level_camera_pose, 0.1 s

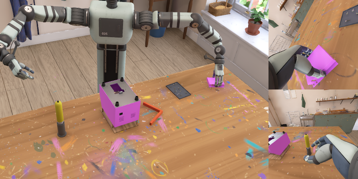R -456 931 1223, 77 62 18, 22 0 -97, 23, tips 13 15 105, 13 63 105, 5 37 62, -8 34 55. L 606 1155 1552, 0 100 -1, -1 1 100, 68, tips 13 1 105, 17 -80 106, 4 -80 105, -11 -79 102. Base. Camera 1218, 4 63 78, 100 -7 0
R386733556577562518522500403023t500500500i500500500m500500500r500500500 L651789638500600499499501600068t500500500i500500500m500500500r500500500 B500500500

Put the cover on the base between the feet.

R386733556577561518522500403023i500499500 L642784634500600499506501600053t499486501i500508501m500505500r500503500
